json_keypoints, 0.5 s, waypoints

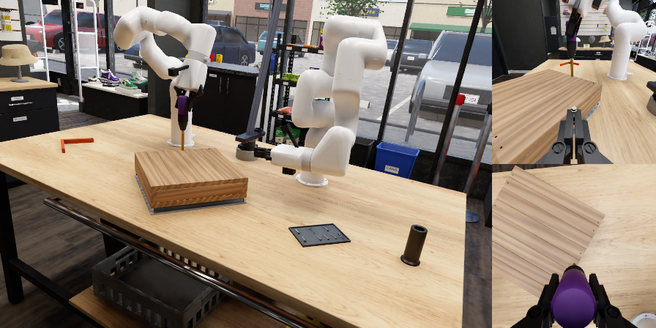R 332 -88 267, 37 -2 -93, -9 -100 -1, 36. L 302 223 151, 8 -99 -8, -100 -8 0, 2. Camera 1324 738 522, -82 -46 -34, -51 85 9
{"right": {"points": [287.6, -85.6, 378.6, 334.4, -60.2, 267.4, 329.5, -116.4, 266.8]}, "left": {"points": [292.5, 342.0, 160.2, 291.4, 221.9, 150.9, 313.2, 223.7, 150.9]}}

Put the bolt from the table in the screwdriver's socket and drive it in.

{"right": {"points": [287.6, -86.8, 373.6, 332.7, -79.3, 262.1, 330.8, -100.1, 261.9]}, "left": {"points": [292.6, 342.2, 160.3, 292.3, 222.1, 150.8, 312.5, 223.8, 150.9]}}
